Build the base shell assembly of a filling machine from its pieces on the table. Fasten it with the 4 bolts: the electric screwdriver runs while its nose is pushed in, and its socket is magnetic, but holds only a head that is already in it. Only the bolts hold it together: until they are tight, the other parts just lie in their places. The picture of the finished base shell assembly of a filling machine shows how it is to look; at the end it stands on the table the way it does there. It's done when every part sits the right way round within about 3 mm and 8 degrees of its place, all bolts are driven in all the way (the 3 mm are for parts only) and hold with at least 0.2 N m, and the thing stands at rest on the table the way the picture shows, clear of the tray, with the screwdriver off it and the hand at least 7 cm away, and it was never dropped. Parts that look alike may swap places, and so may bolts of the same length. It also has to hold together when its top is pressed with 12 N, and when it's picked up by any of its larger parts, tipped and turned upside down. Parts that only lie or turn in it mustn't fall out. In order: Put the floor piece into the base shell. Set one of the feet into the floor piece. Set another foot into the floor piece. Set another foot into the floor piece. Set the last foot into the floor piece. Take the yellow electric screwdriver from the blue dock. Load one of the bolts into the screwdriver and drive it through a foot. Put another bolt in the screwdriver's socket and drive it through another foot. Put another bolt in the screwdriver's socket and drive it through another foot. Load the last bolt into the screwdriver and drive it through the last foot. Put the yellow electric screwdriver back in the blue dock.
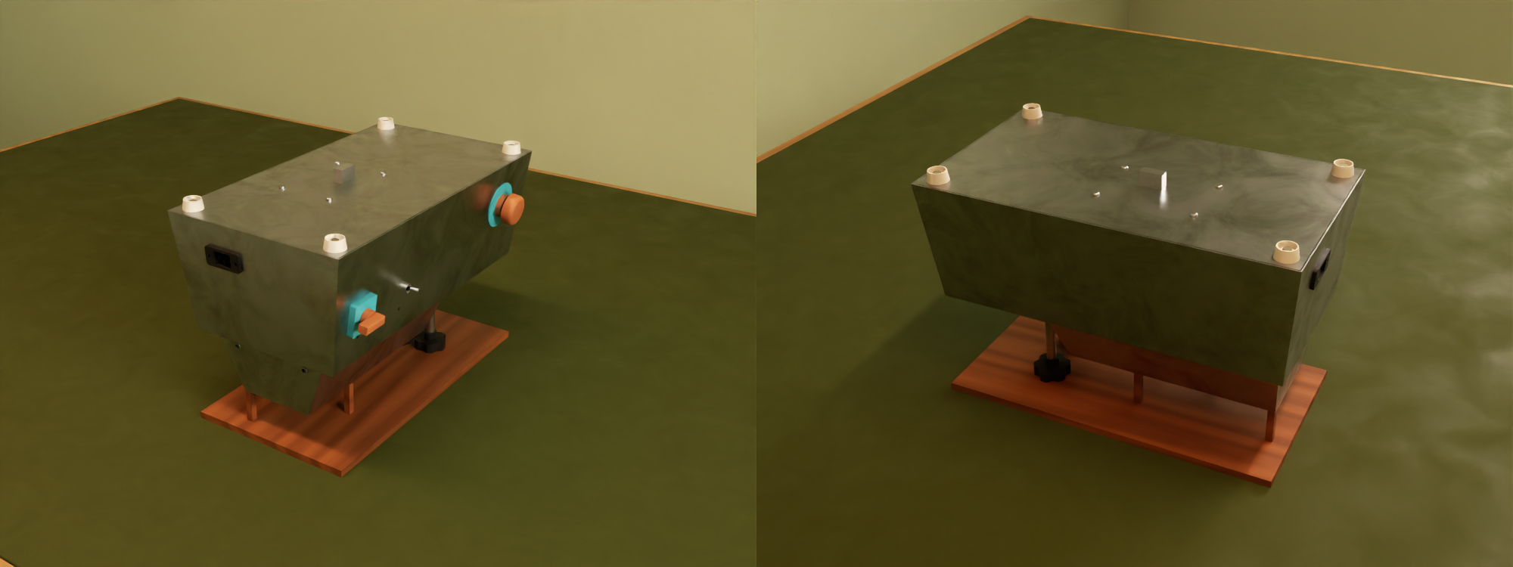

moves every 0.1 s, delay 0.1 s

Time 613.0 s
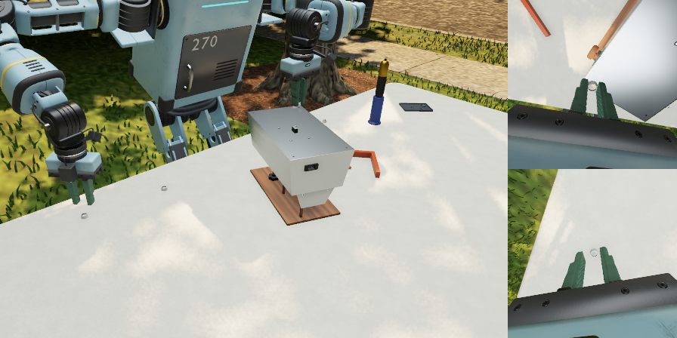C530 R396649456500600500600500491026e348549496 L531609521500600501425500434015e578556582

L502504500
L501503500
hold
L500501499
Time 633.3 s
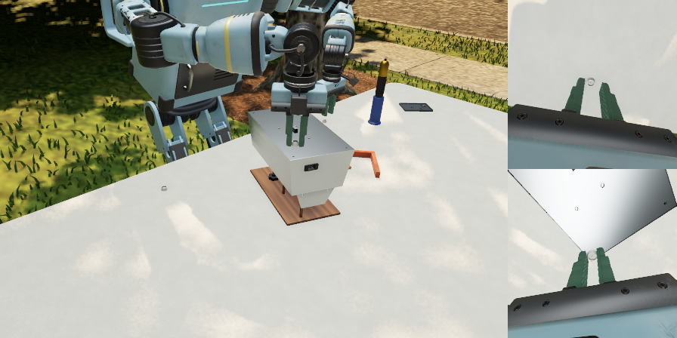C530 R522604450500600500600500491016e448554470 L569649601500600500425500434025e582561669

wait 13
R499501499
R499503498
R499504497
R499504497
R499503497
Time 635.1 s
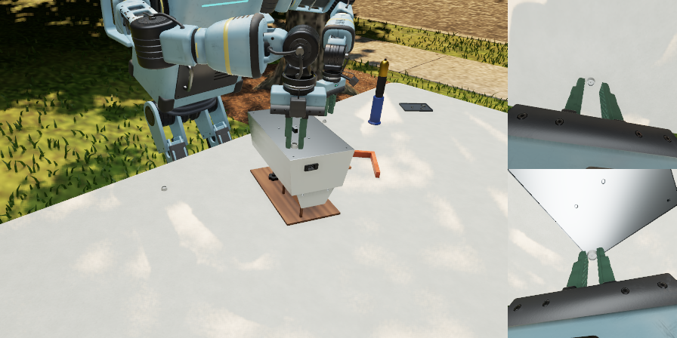C530 R522606449500600500600500491016e448555470 L569649601500600500425500434025e582561669

R499503497
R500504497
R500504497
R499503497
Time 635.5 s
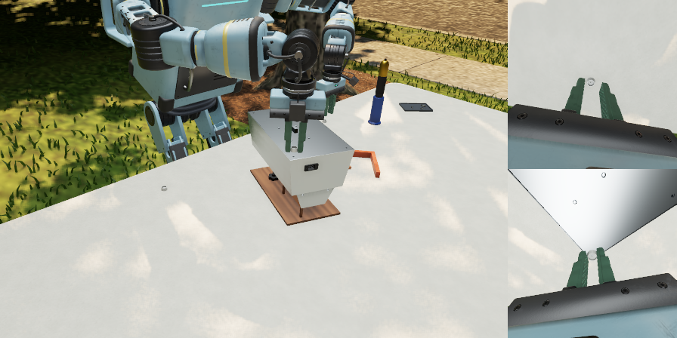C530 R522607448500600500600500491016e448556470 L569649601500600500425500434025e582561669

R498503497
R499503499
R500504501
R501504501
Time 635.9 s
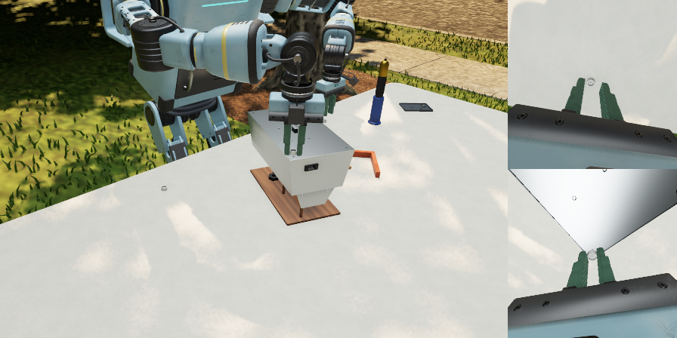C530 R521609447500600500600500491016e447556470 L569649601500600500425500434025e582561669

R500503501
R500502501
R501502501
R501502501
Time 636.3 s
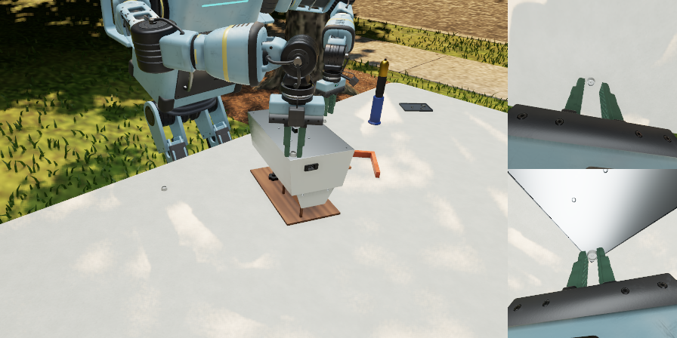C530 R521610447500600500600500491016e448557470 L569649601500600500425500434025e582561669

R500502501
hold
R500501500
R500502501
R501503501
R500500500
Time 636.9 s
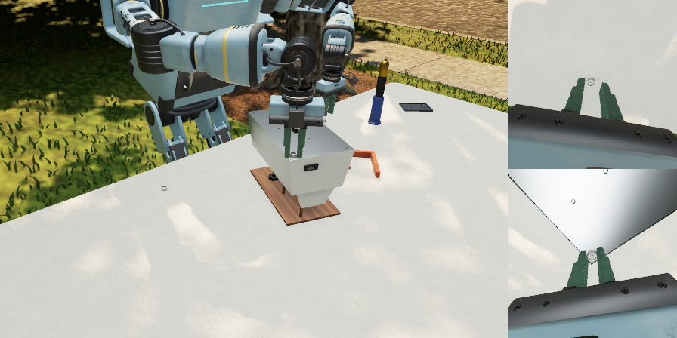C530 R521611448500600500600500491016e447557470 L569649601500600500425500434025e582561669

hold
hold
hold
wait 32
R500500500500500500510
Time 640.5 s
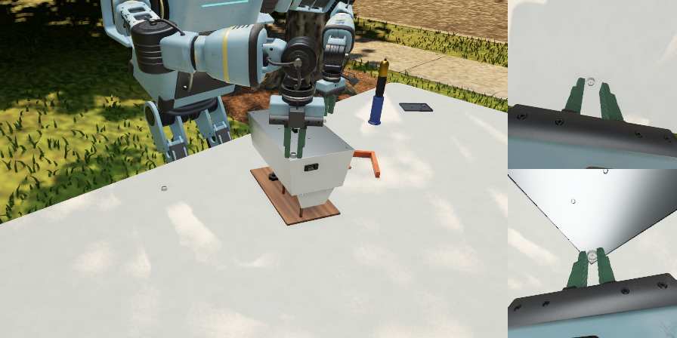C530 R521611448500600500600500491016e447557470 L569649601500600500425500434025e582561669

hold
hold
hold
R500498500
R500491500
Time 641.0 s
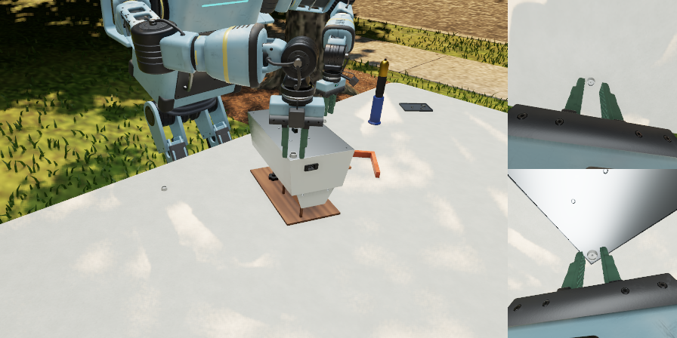C530 R521611448500600500600500491026e447557470 L569649601500600500425500434025e582561669

R497483501
R488479506
R477480512
R465488516
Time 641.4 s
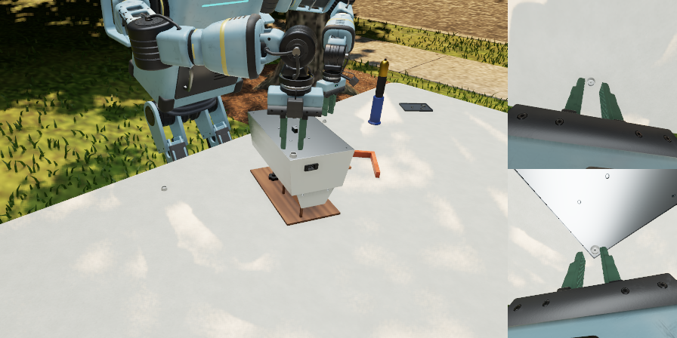C530 R518603450500600500600500491026e441554467 L569649601499600500425500434025e582561669

R456496519
R452501521e449502491
R451503523
R453508524
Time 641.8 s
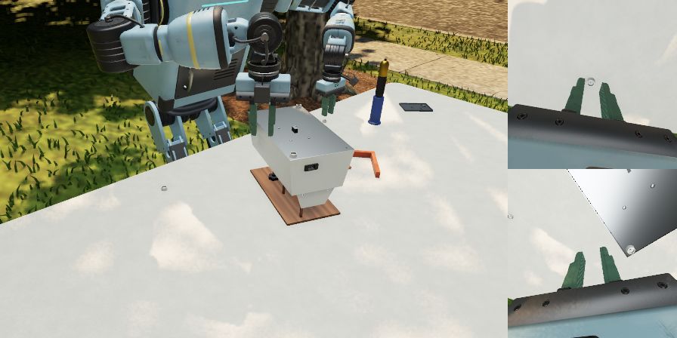C530 R499601458501600499600499491026e419555463 L569649601500600500425500434025e582561669

R455515523
R456521522
R457526521
R460530520e462506507
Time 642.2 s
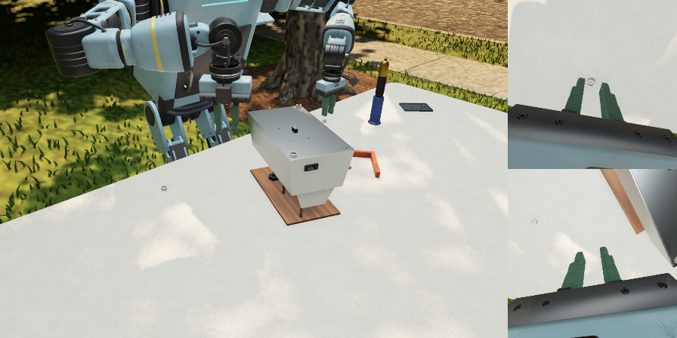C530 R479608468500600500600500491026e400559465 L569649601499600500425500434025e582561669

R463533519
R464533518
R464532517
R462534517
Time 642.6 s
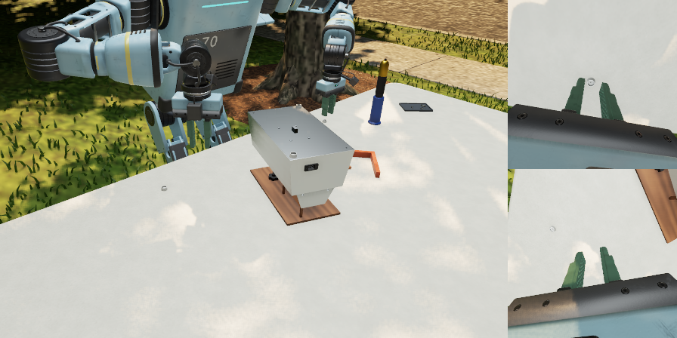C530 R463622476500600500600500491026e384562470 L569649601500600500425500434025e582562670

R462533517
R462532518
R465531517
R472531514
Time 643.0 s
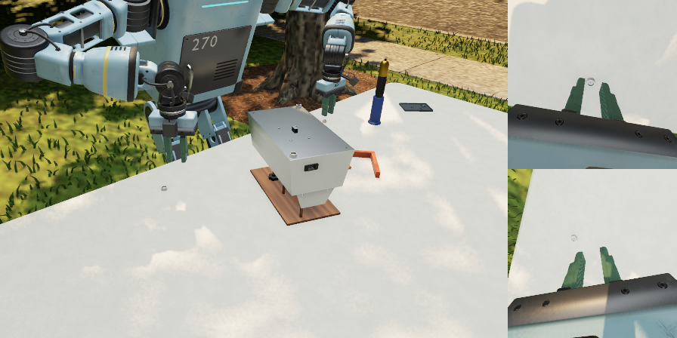C530 R446637484500600501600500491026e370563477 L569649601500600500425500434025e582562669

R480529509
R489523505
R496516502
R500508501
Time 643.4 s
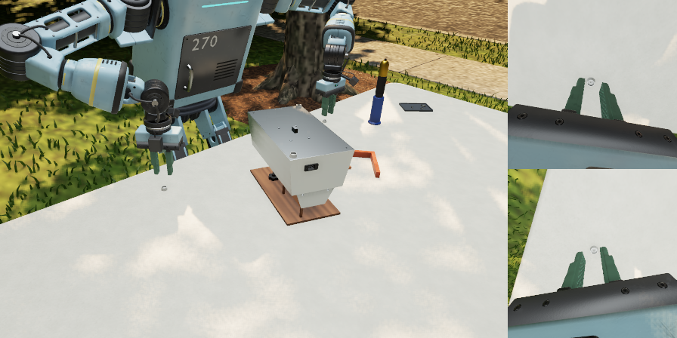C530 R438648488500600501600500491026e368564479 L569649601500600500425500434025e582562669

R500502500
R500500500
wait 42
L499501501
L498503502
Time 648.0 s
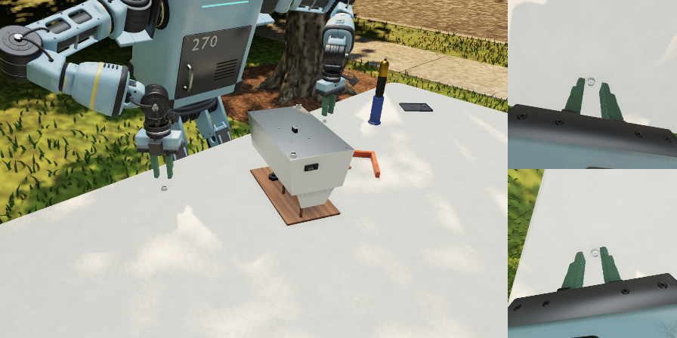C530 R439650488500600501600500491026e368565479 L569649601500600500425500434025e582562669

L498505502
L499505501
L498504501
L498504502
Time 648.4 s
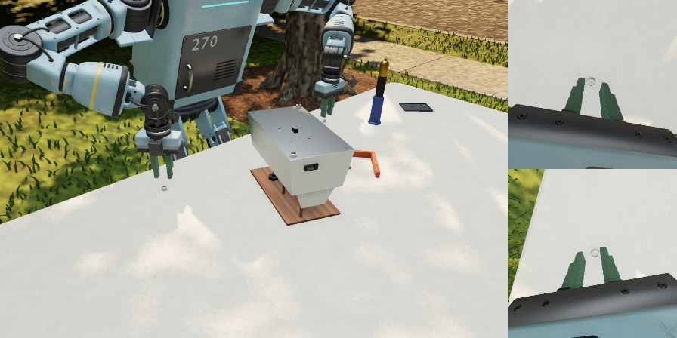C530 R439650488500600501600500491026e368565479 L568651602500600500425500434025e582562669

L498504502
L499505502
L499505502
L498505502
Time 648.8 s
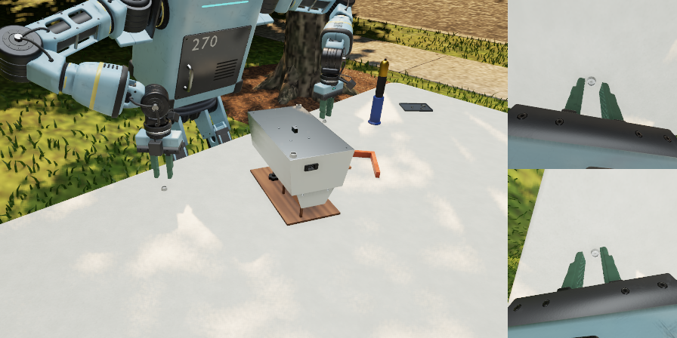C530 R439650488500600501600500491026e368565479 L567653603500600500425500434025e582563669

L498504502
L498504502
L500505501
L501505500
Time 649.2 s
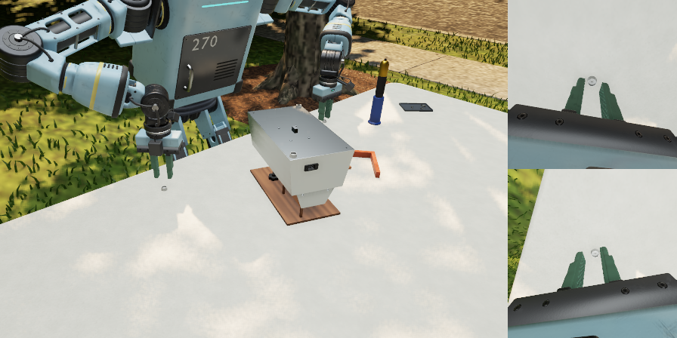C530 R439649488500600501600500491026e368565479 L566655603500600500425500434025e582563669

L502503499
L501502499
L501502499
L500502500
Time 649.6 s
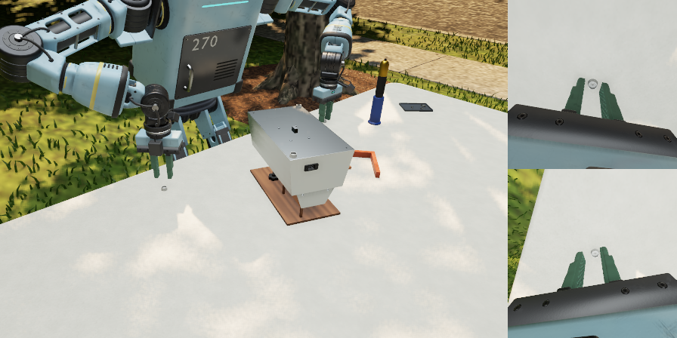C530 R439650488500600501600500491026e368565479 L567656603500600500425500434025e582564669

L500502500
hold
L501501499
L501502499
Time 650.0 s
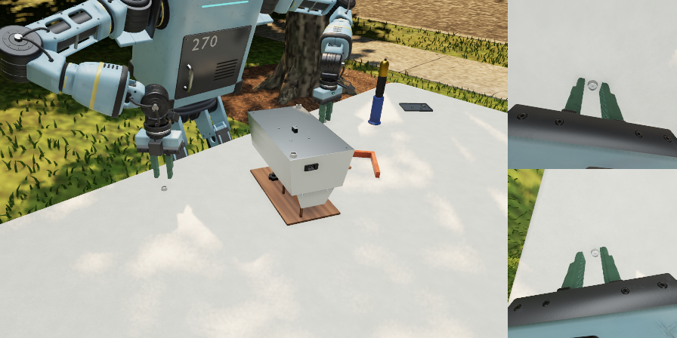C530 R439650488500600501600500491026e368565479 L567657603500600500425500434025e582564668

L501502499
L501502500
hold
L500500500
hold
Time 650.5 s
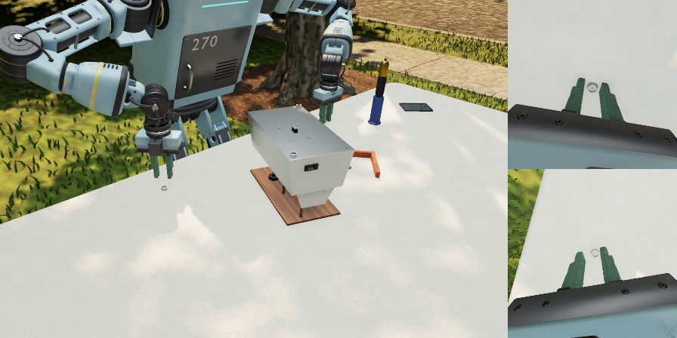C530 R439650488500600501600500491026e368565479 L568658603500600500425500434025e582565668

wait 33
L500499500500500500497
hold
L500500500500500500497
hold
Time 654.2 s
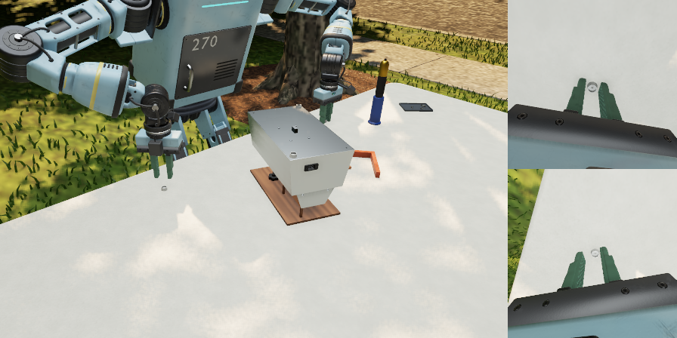C530 R439650488500600501600500491026e368565479 L568657603500600500425500434019e582565668

L499500500500500500497
hold
L500500501500500500497
hold
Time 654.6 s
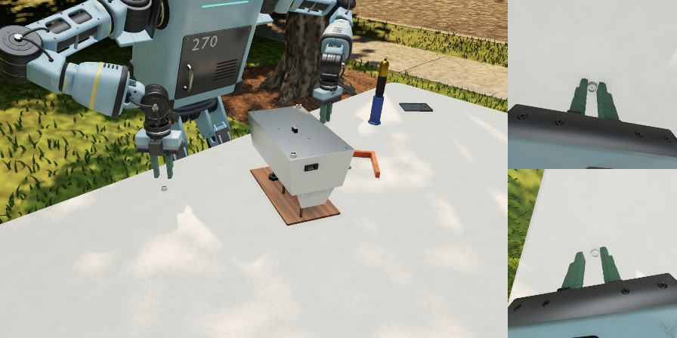C530 R439650488500600501600500491026e368565479 L567657603500600500425500434016e582565668

L500500500500500501497
L500494499
L499484499500500500497
L495473494
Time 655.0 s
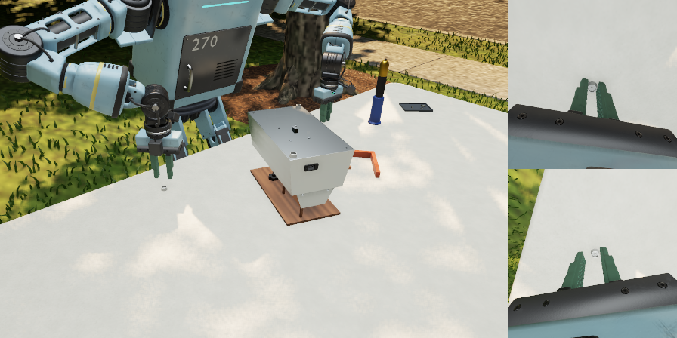C530 R439650488500600501600500491026e368565479 L567654603499600500425499434015e582563669

L490465486
L484465477
L479468469
L476470465
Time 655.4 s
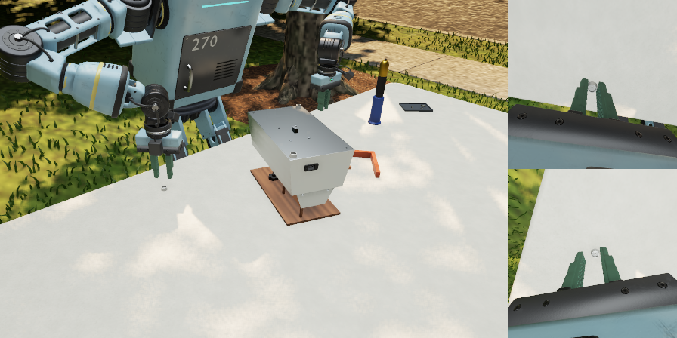C530 R439649488500600501600500491026e368565479 L561639593499600500425500434015e585563663

L476470464e515506456
L476470464
L476471465
L476472465
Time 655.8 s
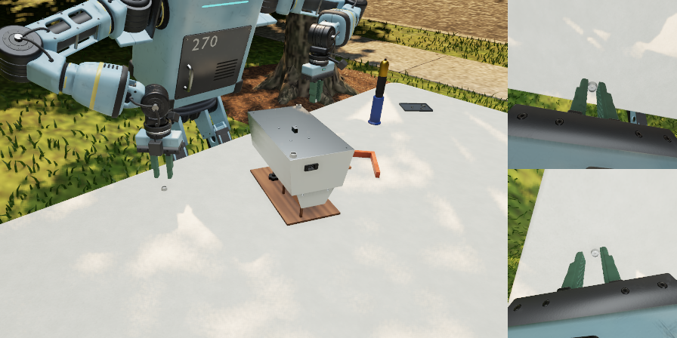C530 R439650488500600501600500491026e368565479 L550626578499600501425500434015e591566643

L476471466
L476470467e502492447
L475471467
L474473466
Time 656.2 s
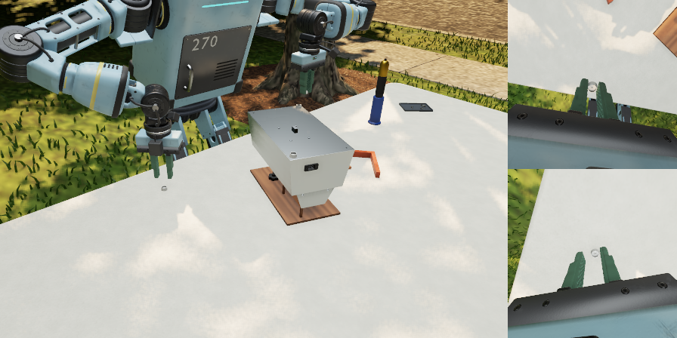C530 R439649488500600501600500491026e368565479 L539613563499600501425500434015e591563619

L474475465
L473478462
L472482459e482488448
L472487458
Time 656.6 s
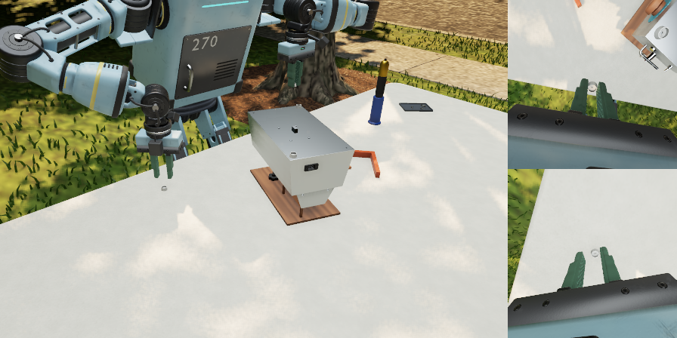C530 R439649488500600501600500491026e368565479 L527603546499600501425500434015e585559595

L472492458
L471496459
L470498458
L471499457
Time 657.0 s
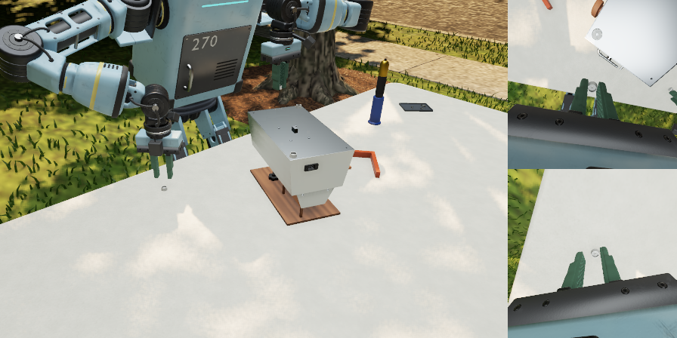C530 R439650488500600501600500491026e368565479 L515601527500600502425501434015e573557576

L472501457
L474502461
L478502468e473495477
L485505478
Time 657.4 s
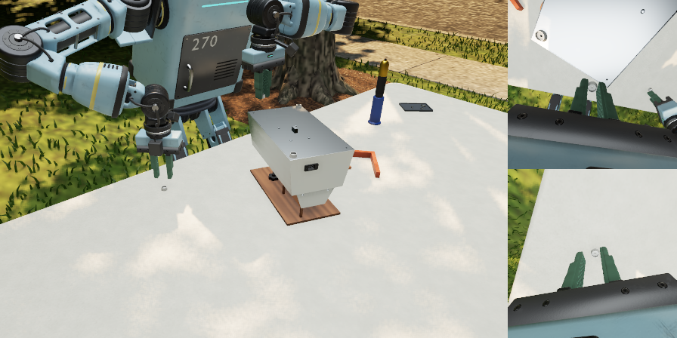C530 R439650488500600501600500491026e368565479 L503601510499600502425501434015e559556562

L493510489
L498510495
hold
hold
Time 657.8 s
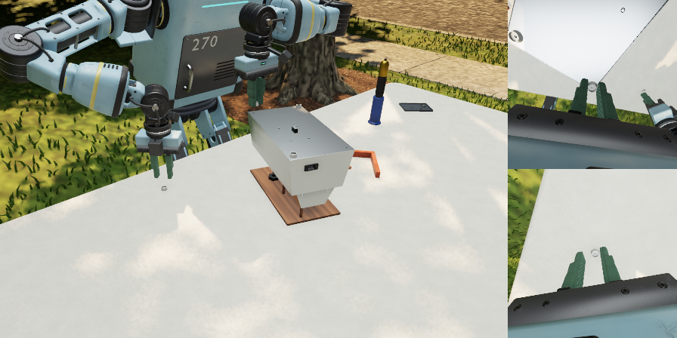C530 R439649488500600501600500491026e368565479 L501604507499600501425500434015e556557560

hold
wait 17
L499502501
L498504502
L498505503
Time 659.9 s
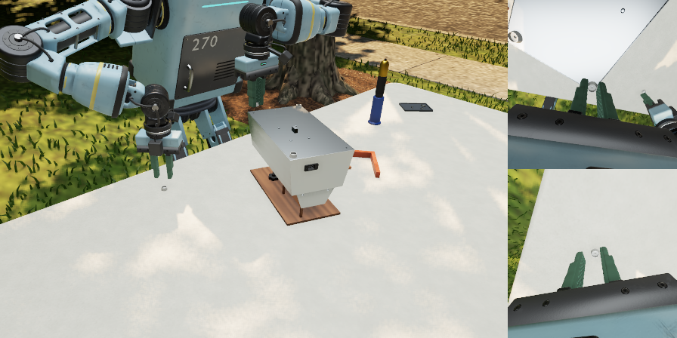C530 R439650488500600501600500491026e368565479 L501605508499600501425500434015e556557561

L498505503
L498505502
L497504502
L497504502
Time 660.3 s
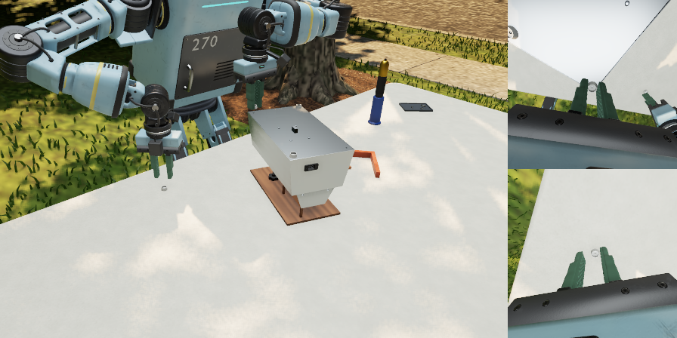C530 R439650488500600501600500491026e368565479 L500607509499600501425500434015e556559561

L498505502
L500505501
L501504499
L501503499
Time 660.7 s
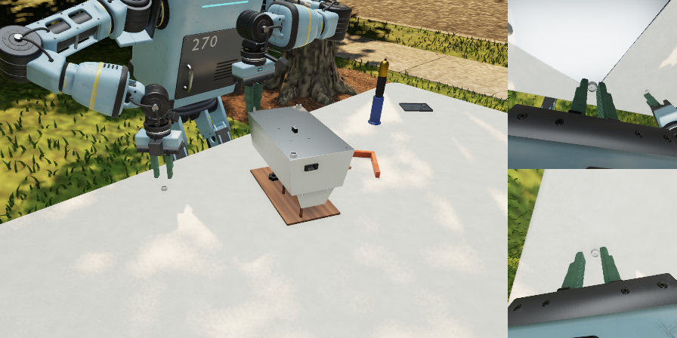C530 R439650488500600501600500491026e368565479 L499609509499600501425500434015e556560561

L501502499
L501502500
L501502500
L501502500
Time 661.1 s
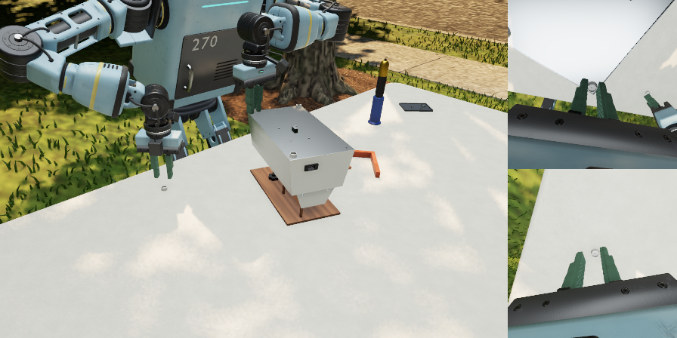C530 R439650488500600501600500491026e368565479 L500610509499600501425500434015e556560561

L501502500
L501502500
L500500500
hold
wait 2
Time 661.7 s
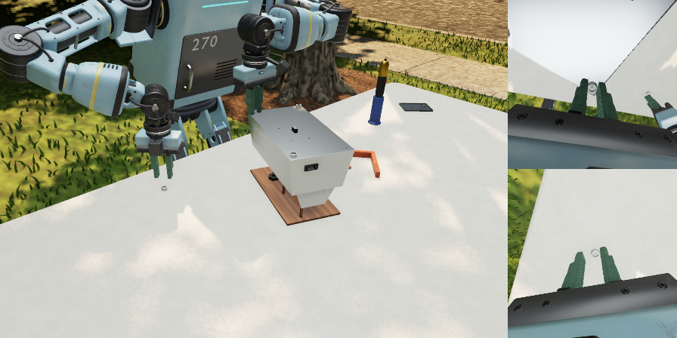C530 R439650488500600501600500491026e368565479 L500610509499600501425500434015e557561561

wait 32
L500500500500500500510
hold
hold
hold
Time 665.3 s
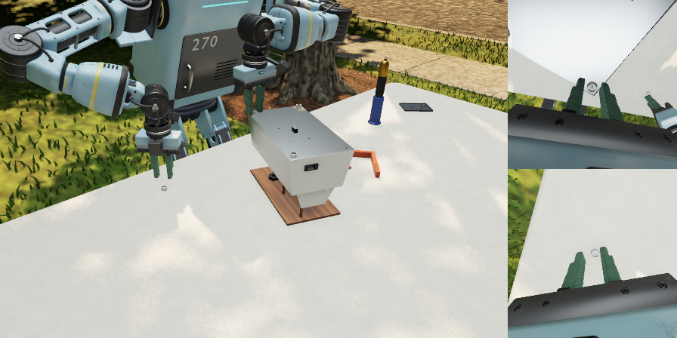C530 R439650488500600501600500491026e368565479 L500610509499600501425500434025e557561561

hold
L500493500
L501484499
L506478504
L514477512
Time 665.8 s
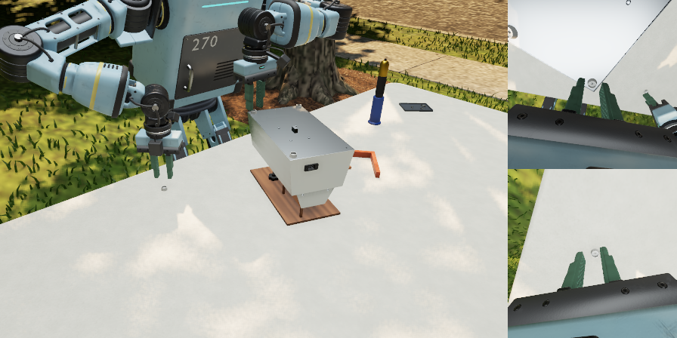C530 R439650488500600501600500491026e368565479 L501604510499600501425500434025e558558562

L527481521
L537489527
L542493530
L543493531e534496538
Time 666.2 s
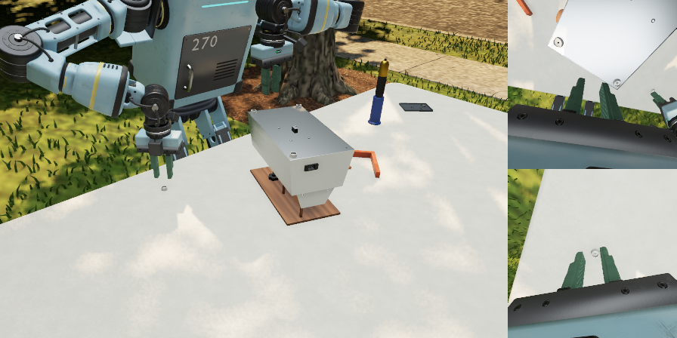C530 R439650488500600501600500491026e368565479 L516598521499600500425500434025e571556573

L543493532
L542493533
L542493532
L541492531
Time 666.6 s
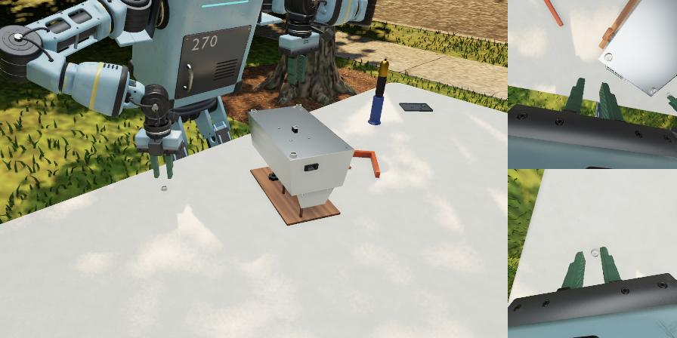C530 R439650488500600501600500491026e368565479 L534595535499600500425499434025e584555592

L542492531
L543492530
L544493531e513494549
L543493532
